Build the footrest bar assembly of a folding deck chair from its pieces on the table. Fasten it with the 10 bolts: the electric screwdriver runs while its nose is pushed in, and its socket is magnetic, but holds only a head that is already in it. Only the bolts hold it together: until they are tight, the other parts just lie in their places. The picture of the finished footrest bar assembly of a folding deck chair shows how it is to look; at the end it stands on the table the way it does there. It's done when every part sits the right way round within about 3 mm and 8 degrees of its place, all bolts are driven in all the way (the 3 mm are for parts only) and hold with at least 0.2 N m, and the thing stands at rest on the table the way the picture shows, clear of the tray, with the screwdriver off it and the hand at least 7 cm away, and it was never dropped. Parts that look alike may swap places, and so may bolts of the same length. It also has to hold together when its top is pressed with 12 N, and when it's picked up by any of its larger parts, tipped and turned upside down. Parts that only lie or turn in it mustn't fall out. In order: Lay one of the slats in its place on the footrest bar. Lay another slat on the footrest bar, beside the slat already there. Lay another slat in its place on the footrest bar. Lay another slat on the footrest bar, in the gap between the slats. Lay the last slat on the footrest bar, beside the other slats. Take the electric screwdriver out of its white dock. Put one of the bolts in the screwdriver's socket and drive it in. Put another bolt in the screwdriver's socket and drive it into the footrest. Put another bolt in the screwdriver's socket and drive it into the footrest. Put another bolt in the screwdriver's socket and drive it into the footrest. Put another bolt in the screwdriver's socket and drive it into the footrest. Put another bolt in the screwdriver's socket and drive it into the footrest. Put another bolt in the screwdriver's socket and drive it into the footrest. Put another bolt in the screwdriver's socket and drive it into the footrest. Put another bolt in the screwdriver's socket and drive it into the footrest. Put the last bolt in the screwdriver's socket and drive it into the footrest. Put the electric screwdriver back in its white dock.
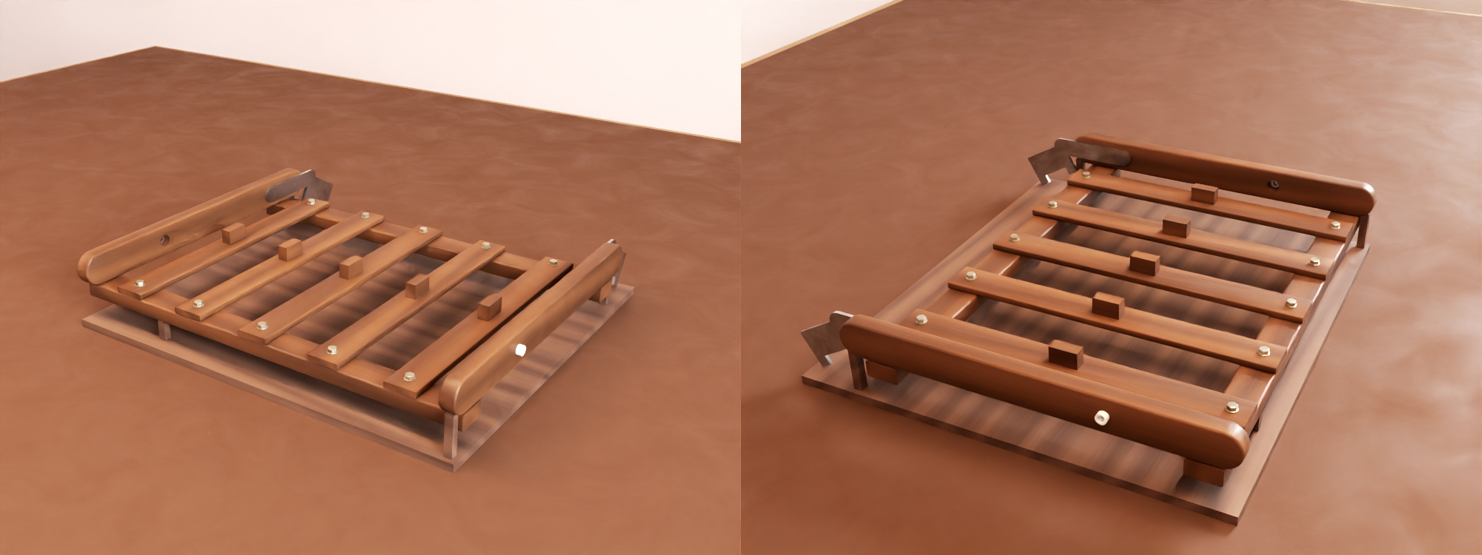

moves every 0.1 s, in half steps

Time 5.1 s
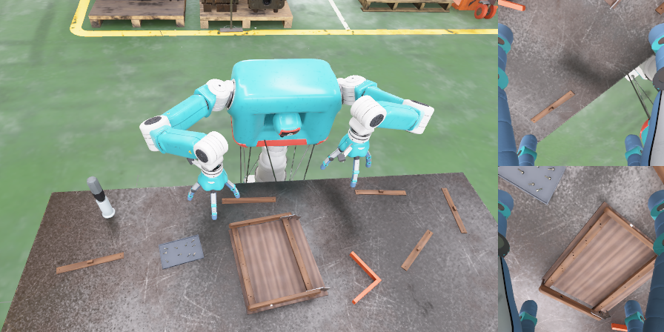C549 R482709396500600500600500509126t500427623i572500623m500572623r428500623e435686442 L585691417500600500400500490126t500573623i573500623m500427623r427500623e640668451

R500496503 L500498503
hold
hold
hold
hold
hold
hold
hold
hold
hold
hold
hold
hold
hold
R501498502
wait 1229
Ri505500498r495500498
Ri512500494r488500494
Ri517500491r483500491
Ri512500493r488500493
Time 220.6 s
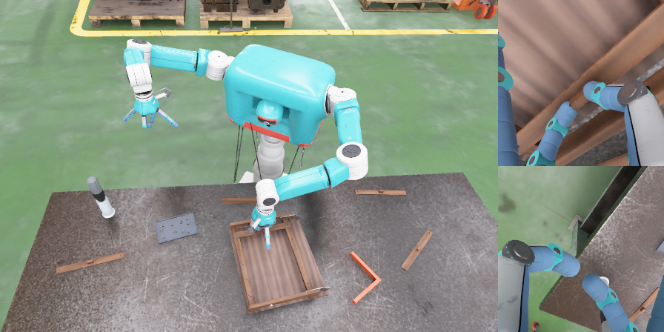C549 R418711478500600500488500401009t500489611i597500608m500511611r404500608e399677545 L524766403500600498403500477012t500512622i583500619m500487623r425500622e591691422

hold
hold
hold
hold
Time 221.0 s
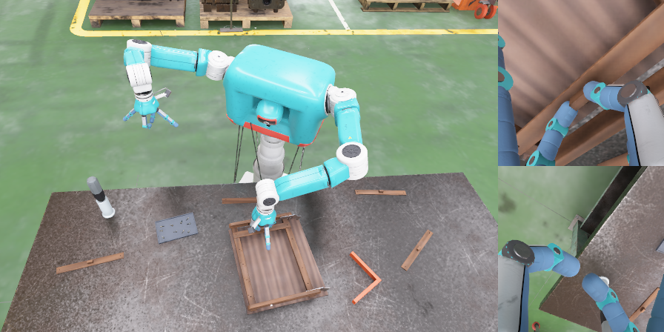C549 R418711478500600500488500401009t500489611i597500608m500511611r404500608e399677545 L524766403500600498403500477012t500512622i583500619m500487623r425500622e591691422

hold
hold
hold
hold
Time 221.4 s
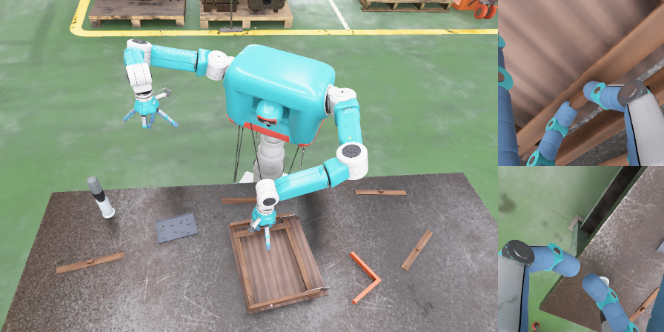C549 R418711478500600500488500401009t500489611i597500608m500511611r404500608e399677545 L524766403500600498403500477012t500512622i583500619m500487623r425500622e591691422

hold
hold
hold
hold
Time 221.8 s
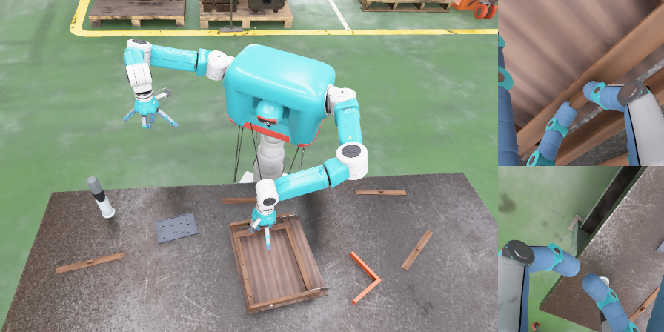C549 R418711478500600500488500401009t500489611i597500608m500511611r404500608e399677545 L524766403500600498403500477012t500512622i583500619m500487623r425500622e591691422

hold
hold
hold
hold
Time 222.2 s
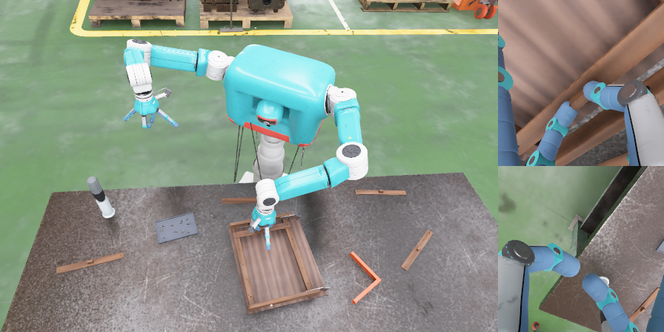C549 R418711478500600500488500401009t500489611i597500608m500511611r404500608e399677545 L524766403500600498403500477012t500512622i583500619m500487623r425500622e591691422

hold
hold
hold
hold
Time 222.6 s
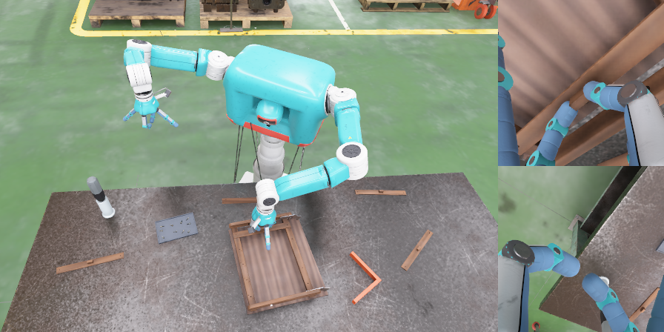C549 R418711478500600500488500401009t500489611i597500608m500511611r404500608e399677545 L524766403500600498403500477012t500512622i583500619m500487623r425500622e591691422

hold
hold
hold
hold
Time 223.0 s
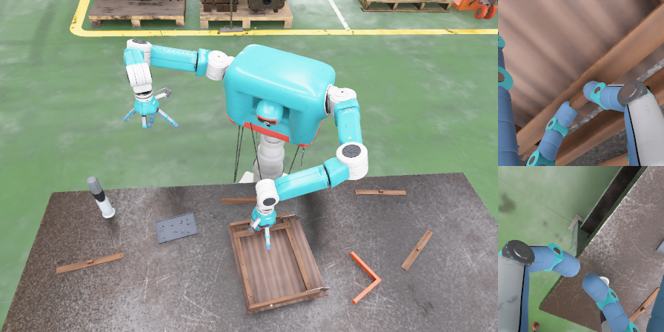C549 R418711478500600500488500401009t500489611i597500608m500511611r404500608e399677545 L524766403500600498403500477012t500512622i583500619m500487623r425500622e591691422

hold
hold
hold
hold
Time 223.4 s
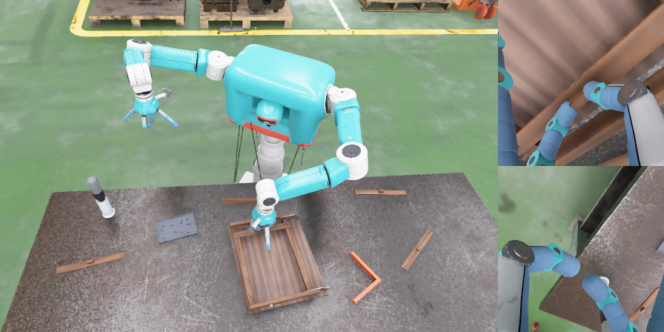C549 R418711478500600500488500401009t500489611i597500608m500511611r404500608e399677545 L524766403500600498403500477012t500512622i583500619m500487623r425500622e591691422

hold
hold
hold
hold
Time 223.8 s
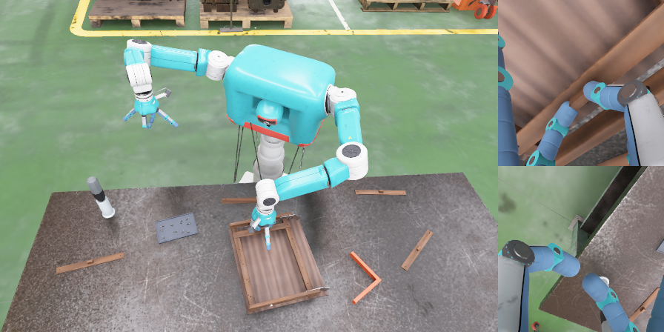C549 R418711478500600500488500401009t500489611i597500608m500511611r404500608e399677545 L524766403500600498403500477012t500512622i583500619m500487623r425500622e591691422

hold
hold
hold
hold
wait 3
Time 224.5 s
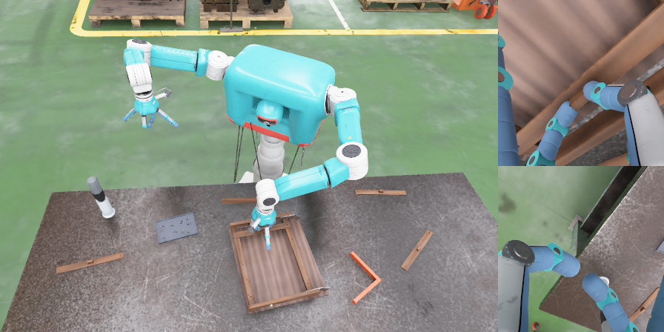C549 R418711478500600500488500401009t500489611i597500608m500511611r404500608e399677545 L524766403500600498403500477012t500512622i583500619m500487623r425500622e591691422

hold
L501500502499500498500
L503500500497500500500
L503498500
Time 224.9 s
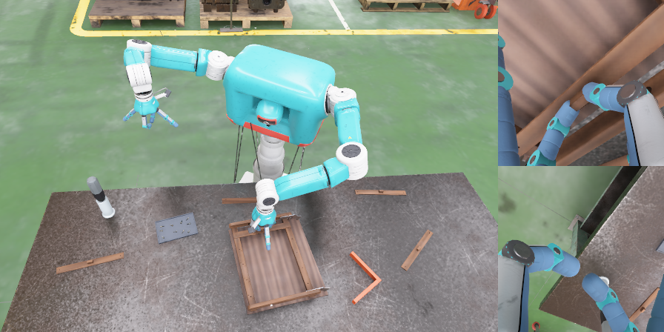C549 R418711478500600500488500401009t500489611i597500608m500511611r404500608e399677545 L524766403500600497403500477009t500511622i583500619m500489622r425500622e591691422

Lt500489494
hold
Lm500515491
hold
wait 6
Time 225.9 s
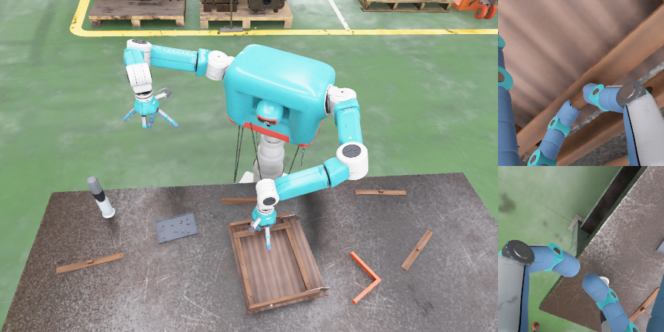C549 R418711478500600500488500401009t500489611i597500608m500511611r404500608e399677545 L524766403500600497403500477007t500510621i583500619m500490621r425500622e591691422

hold
hold
hold
hold
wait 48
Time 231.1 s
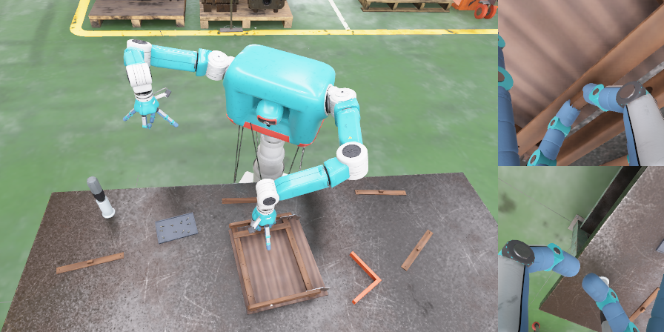C549 R418711478500600500488500401009t500489611i597500608m500511611r404500608e399677545 L524766403500600497403500477007t500510621i583500619m500490621r425500622e591691422

hold
L501496502497500500500
hold
L501496502497500500500
L501496502497500500500
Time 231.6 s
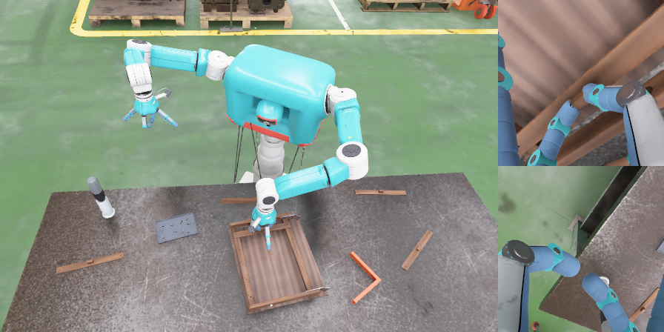C549 R418711478500600500488500401009t500489611i597500608m500511611r404500608e399677545 L525766403501600495403500477007t500510621i583500619m500490621r425500622e591691422

L501498502497500500500
L501498502497500500500
Lm500516490
hold
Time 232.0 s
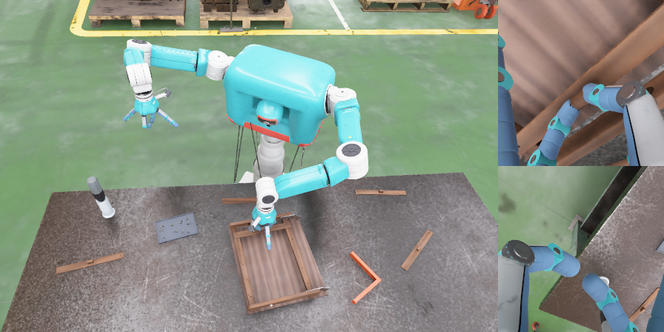C549 R418711478500600500488500401009t500489611i597500608m500511611r404500608e399677545 L525766403501600493403500477007t500510621i583500619m500490621r425500622e591690422

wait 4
L500496503
L498496501
hold
L498498501
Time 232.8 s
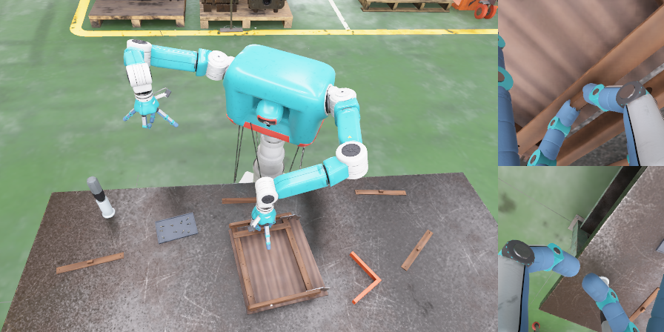C549 R418711478500600500488500401009t500489611i597500608m500511611r404500608e399677545 L524766403502600494403500477007t500510621i583500619m500490621r425500622e591691422

L498498501
hold
L501498502
hold
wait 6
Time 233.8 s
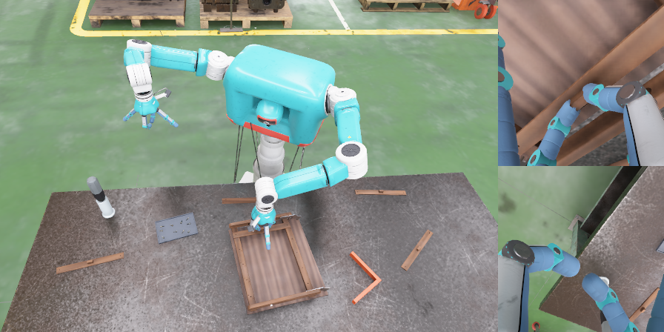C549 R418711478500600500488500401009t500489611i597500608m500511611r404500608e399677545 L524766403502600493403500477007t500510621i583500619m500490621r425500622e591691422

hold
hold
hold
hold
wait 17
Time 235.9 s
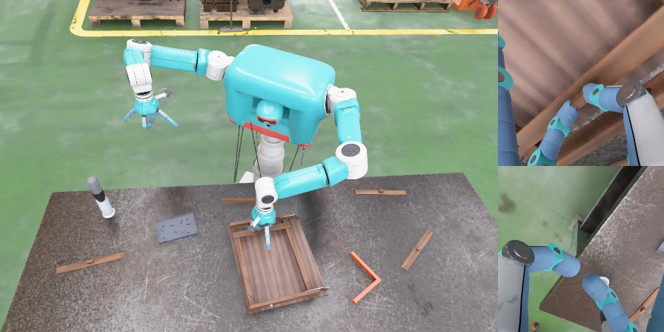C549 R418711478500600500488500401009t500489611i597500608m500511611r404500608e399677545 L524766403502600494403500477007t500510621i583500619m500490621r425500622e591691422

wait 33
L501498502
hold
hold
hold
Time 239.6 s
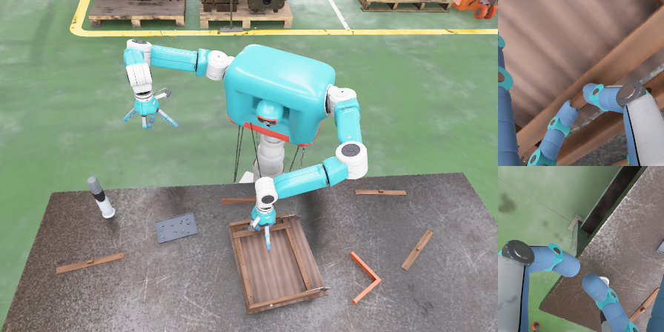C549 R418711478500600500488500401009t500489611i597500608m500511611r404500608e399677545 L524766403502600493403500477007t500510621i583500619m500490621r425500622e591691422

L503498500500500497500
hold
hold
L503496500
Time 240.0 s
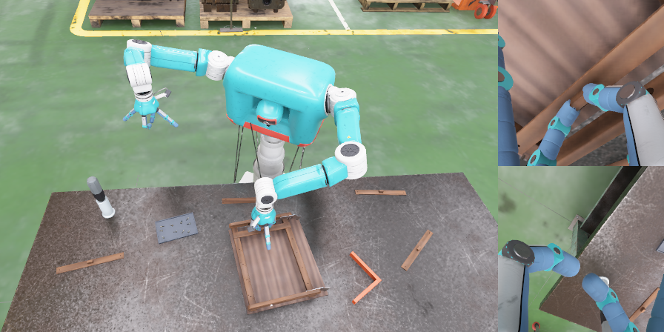C549 R418711478500600500488500401009t500489611i597500608m500511611r404500608e399677545 L524766403503600494403501477007t500510621i583500619m500490621r425500622e590691422

hold
L502496503
L501498504
Lm500515491
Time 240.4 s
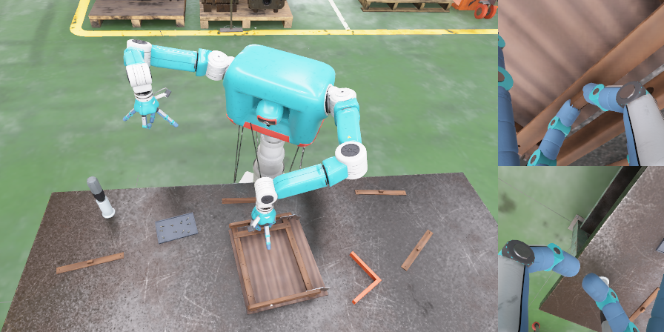C549 R418710478500600500488500401009t500489611i597500608m500511611r404500608e399677545 L524766403503600494403501477007t500510622i583500619m500490621r425500622e590691422

hold
L500498503
L500498500
hold
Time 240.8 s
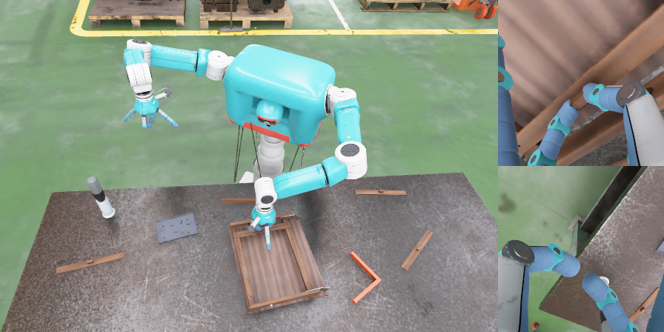C549 R418710478499600500488500401009t500489611i597500608m500511611r404500608e399677545 L524766403503600494403501477007t500510622i583500619m500490621r425500622e590691422

L502496499
hold
L503496500
hold
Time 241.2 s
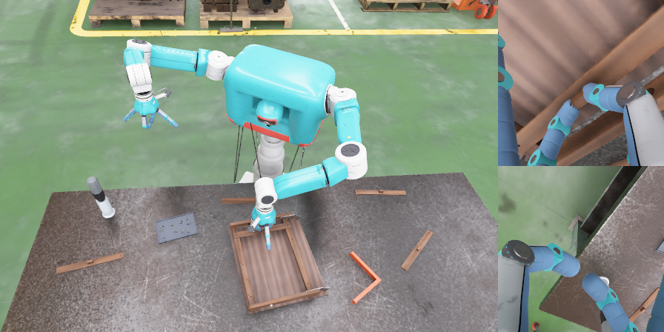C549 R418711478500600500488500401009t500489611i597500608m500511611r404500608e399677545 L525766402503600494403501477007t500510622i583500619m500490621r425500622e590691422

hold
hold
hold
hold
hold
hold
hold
hold
hold
Lt500489494
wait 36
Lm500514491
hold
hold
hold
hold
Lt500489493
hold
hold
hold
hold
hold
hold
hold
Lt500494497i501500499m500508496
Lt500501500i501500500m500501500
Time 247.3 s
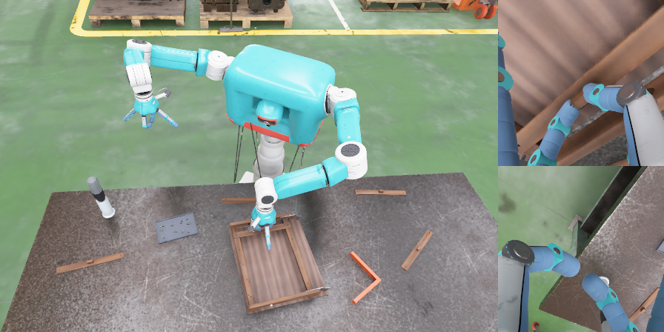C549 R418711478500600500488500401009t500489611i597500608m500511611r404500608e399677545 L525766402503600494403501477007t500510622i582500619m500490621r425500622e591691422

Lt500502500m500498500
Lt500503500i501500499m500497500
Lt500503500m500496500
Lt500506500i504500497m500493500r494500497
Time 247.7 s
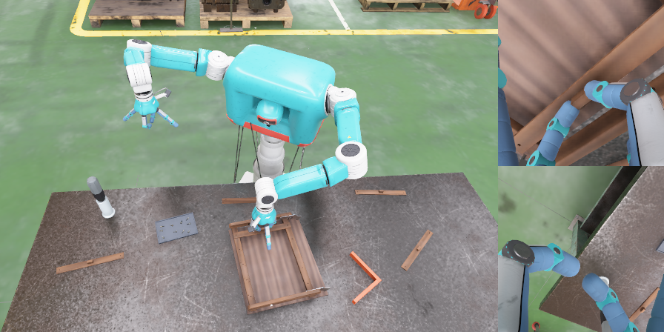C549 R418711478500600500488500401009t500489611i597500608m500511611r404500608e399677545 L525766402503600494403501477013t500514622i582500619m500488621r425500622e591691422

Lt500506501i509500494m500493501r487500493
Li511500492m500494501r486500492
Li509500493r487500491
Lt500502501m500497501r490500493
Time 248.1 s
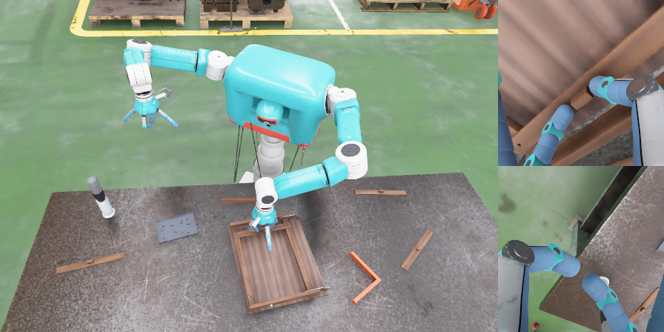C549 R418711478500600500488500401009t500489611i597500608m500511611r404500608e399677545 L525766402503600494403501477025t500519623i592500612m500481622r411500614e591691422

L500494500t500503501i503500497
L500486500r496500497
L501474502
L501462504t500499500i506500495r499500499
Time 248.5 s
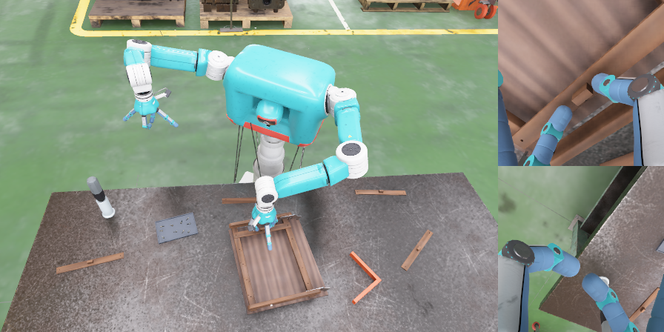C549 R418711478500600500488500401009t500489611i597500608m500511611r404500608e399677545 L525764402503600494403501477029t500522623i591500613m500480623r404500609e591689422

L500462503t500499500
L500470503
L501482502i502500498
hold
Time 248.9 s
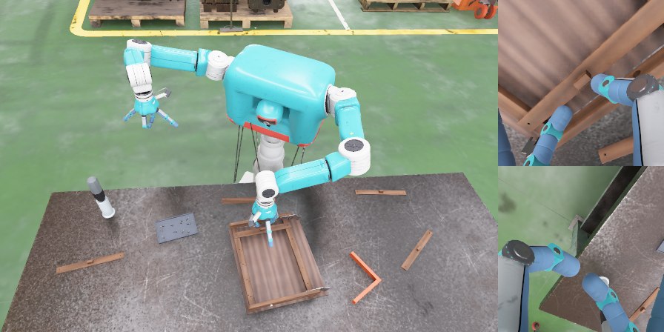C549 R418711478500600500488500401009t500489611i597500608m500511611r404500608e399677545 L525758403503600494403501477028t500521623i597500608m500479623r405500610e592686423

hold
hold
hold
hold
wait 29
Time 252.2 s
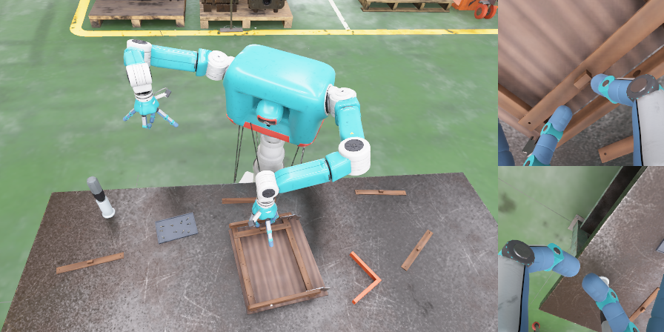C549 R418711478500600500488500401009t500489611i597500608m500511611r404500608e399677545 L525758403503600494403501477028t500521623i596500608m500479623r405500610e592686423

hold
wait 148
Rt500498502i499500501m500502502r501500501
Rt500486510i494500505m500513510r506500505
Rt500466514i486500510m500535515r514500510
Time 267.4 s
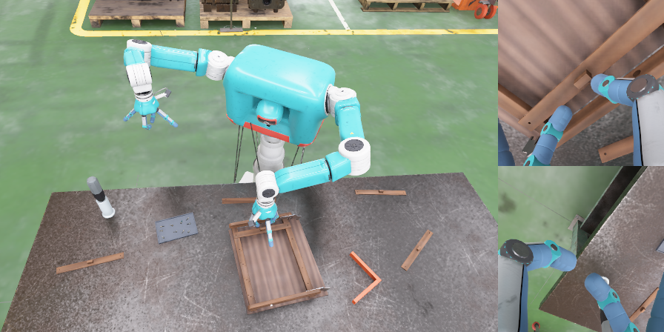C549 R418711478500600500488500401023t500481618i594500611m500518617r406500611e399677545 L525758403503600494403501477028t500521623i596500608m500479623r405500610e592686423

Rt500450511i480500513m500552511r520500513
Rt500453502i482500510m500549502r518500510
Rt500469497i488500506r512500506
Rt500486497
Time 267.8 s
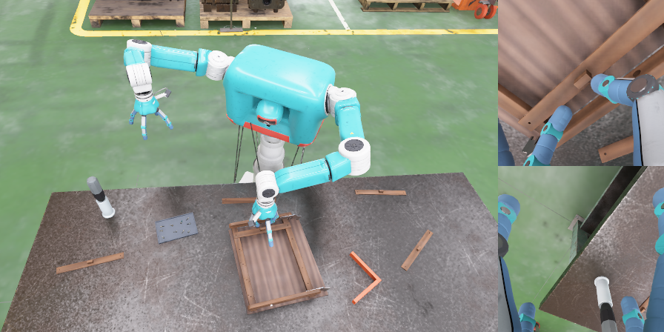C549 R418711478500600500488500401126t500430624i574500622m500569624r426500622e399677545 L525758403503600494403501477028t500521623i596500608m500479623r405500610e592686423

hold
hold
hold
Rm500501500
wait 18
L501496502
R501492502 L501492502
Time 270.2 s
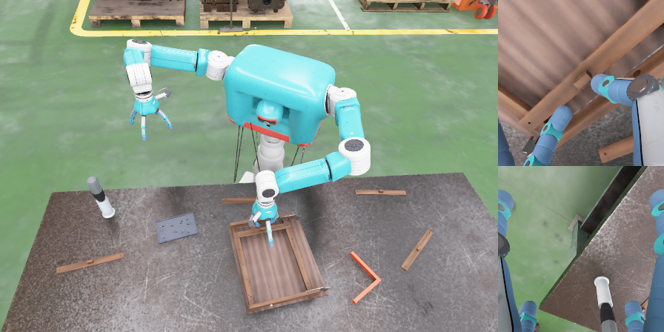C549 R418711478500600500488500401126t500427623i573500623m500573623r427500623e399677545 L525758403503600494403501477028t500521623i596500608m500479623r405500610e592686423

R501486502 L500484500
R504478499498498501500 L504472499501498502500
R512474496497496500500t500503500i496500500m500496500r504500500 L513458501501496502500
R529478492496490501500t500512500i488500500m500488500r512500500 L524442500500494500500
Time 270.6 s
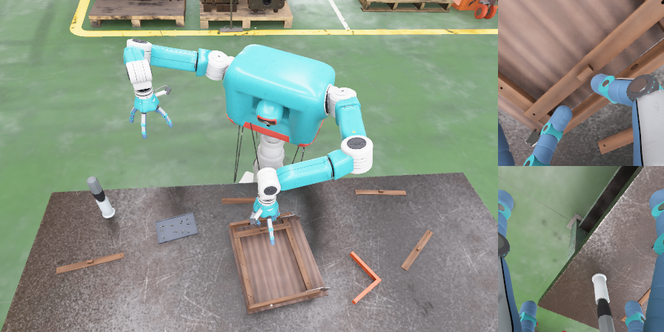C549 R419707477500600499490499401126t500428623i572500623m500572623r428500623e400676543 L526752402502600494403501475028t500521623i596500608m500479623r405500610e594683423

R546488485493484500500i488500500m500488500r512500500 L533428501500492500500
R563506478491478501500t500510500i489500500m500489500r511500500 L544422503501490502500
R575526472488474501500t500507500i489500500m500489500r511500500 L555424505501488502500e558456510
R583538469487472502500t500506500i488500500m500488500r511500500 L562426505503486500500
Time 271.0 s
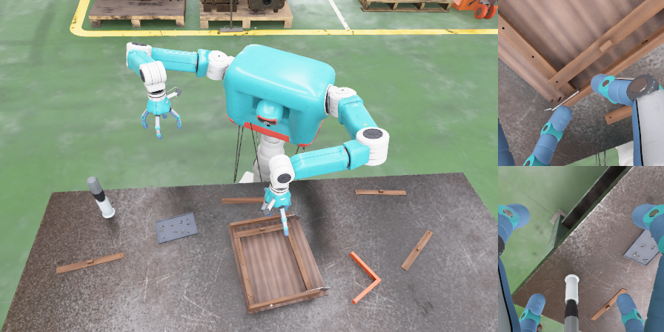C549 R432709472500600492505492400103t500441624i558500623m500557623r442500623e401677538 L535737403502600495405500468028t500521623i596500608m500479623r405500610e604674425

R583542469487472502500t500505500i489500500m500488500r511500500 L565426506503486500500
R580546468487472502500t500505500i489500500m500488500r511500500 L569430505504484502500
R579546467487472502500t500507500i488500500m500488500r511500500 L574434504504484502500
R580550468488472504500t500508500i488500500m500488500r512500500 L579442508503482500500
